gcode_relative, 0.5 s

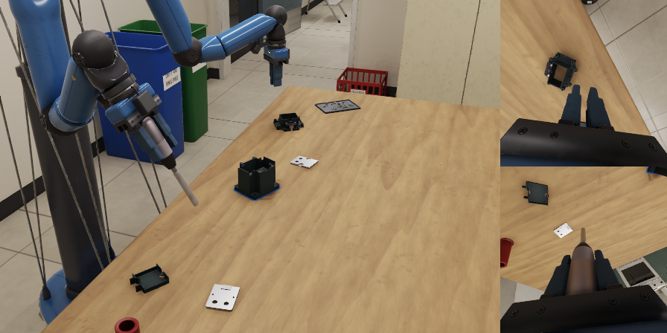R 453 -331 292, 49 12 -86, 12 97 20, 37. L 372 539 150, 1 1 -100, -74 68 0, 14. Base. Camera 982 -1131 737, -35 82 -46, 92 39 -2

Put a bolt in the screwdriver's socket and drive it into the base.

T1 G91 G1 X-31.6 Y99.9 Z-11.9 A5.0 B1.1 C10.8 S26.7
T2 G91 G1 X0.4 Y0.1 Z0.4 A-0.1 B0.1 C0.2 S14.3
